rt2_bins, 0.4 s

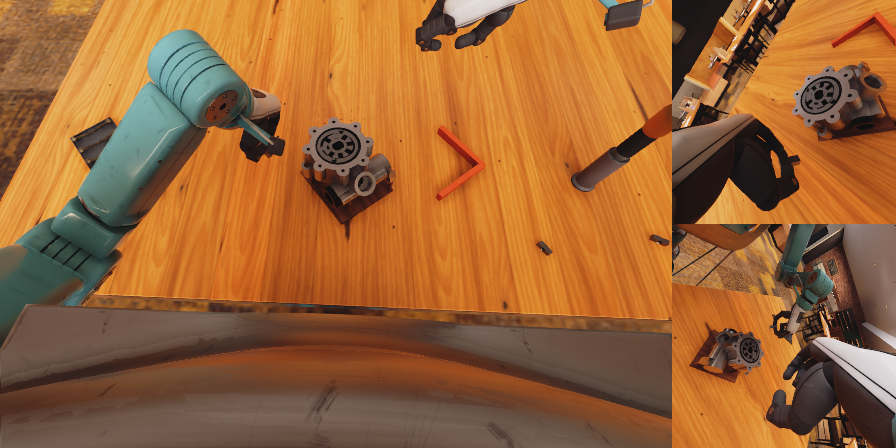R 532 -131 283, 35 11 -93, -23 97 3, 10, tips 17 30 107, 18 64 108, 7 44 74. L 448 141 149, -11 16 -98, -95 26 15, 1, tips 18 -34 106, 19 -55 108, 6 -45 62. Base. Head 3 66. Camera 122 3 593, 40 2 -92, 4 -100 0

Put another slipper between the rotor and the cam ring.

0 128 128 128 128 128 128 230 128 128 128 128 128 128 128 128 128 143 76 129 155 124 80 255 128 128 128 128 128 128 128 128 128 128 128 128 128 128
